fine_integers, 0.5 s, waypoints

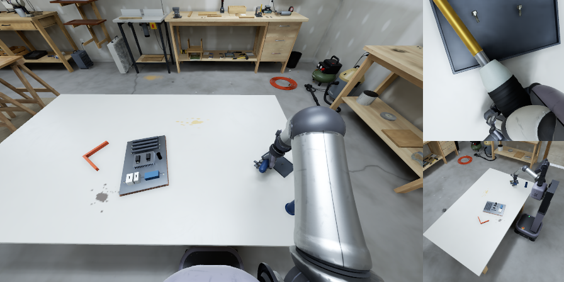R 513 -222 796, 28 73 -62, -47 -46 -75, 0, tips 14 55 98, 18 60 105, 4 32 101, -10 44 100. Base. Head 0 50. Camera 129 -2 1406, 65 0 -76, 0 -100 0
51307,-22243,79577,-21277,7099,-433,0,1405,5514,9826,1758,6008,10472,420,3185,10135,-1032,4358,10026,0,0,0,-11,8655

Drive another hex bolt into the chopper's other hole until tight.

51541,-22614,79659,-21308,7082,-408,0,1493,6514,9226,1693,5399,10321,419,2941,10015,-1031,4312,9994,1,7,1,-4,8655
